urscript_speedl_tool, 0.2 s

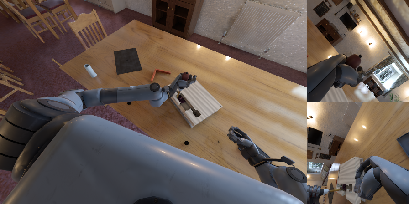R 378 527 122, -75 -1 67, 55 57 62, 0, tips 18 39 107, 24 50 109, 6 43 72, -13 41 64. L 215 417 336, 99 -4 -11, -11 4 -99, 0, tips 38 -59 105, 24 -37 70, 6 -36 69, -13 -33 63. Base. Head 21 62. Camera 647, 0 88 47, 100 0 0

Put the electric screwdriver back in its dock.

speedl(in_tool([0.000, 0.000, 0.000, 0.00, 0.00, 0.00]), a=5) # right
rq_move(255) # right
set_thumb([0.000, 0.000, 0.000]) # right
set_index([0.000, 0.000, 0.000]) # right
set_middle([0.000, 0.000, 0.000]) # right
set_ring([0.000, 0.000, 0.000]) # right
speedl(in_tool([0.000, -0.040, 0.003, 0.69, -0.04, 0.06]), a=5) # left
rq_move(255) # left
set_thumb([0.000, 0.000, 0.000]) # left
set_index([0.000, 0.000, 0.000]) # left
set_middle([0.000, 0.000, 0.000]) # left
set_ring([0.000, 0.000, 0.000]) # left
set_base([0.000, 0.000, 0.00])
set_head([0.00, 0.00])
